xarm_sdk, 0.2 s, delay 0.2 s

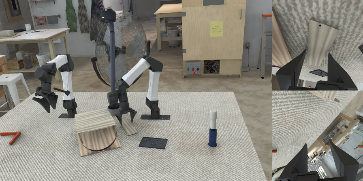R 409 -239 227, 70 13 -71, 37 78 50, 69. L 179 127 22, 29 17 -94, -49 87 1, 69. Camera 1657 535 852, -91 -20 -37, -18 98 -8
right.set_servo_cartesian([408.8, -239.0, 227.3, 144.7, 29.9, 135.4])
right.set_gripper_position(781)
left.set_servo_cartesian([179.3, 126.8, 22.2, 179.5, 19.8, -150.8])
left.set_gripper_position(781)

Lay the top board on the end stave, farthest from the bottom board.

right.set_servo_cartesian([408.9, -239.0, 227.4, 144.7, 30.0, 135.4])
left.set_servo_cartesian([181.9, 128.2, 17.2, 179.5, 19.8, -150.7])
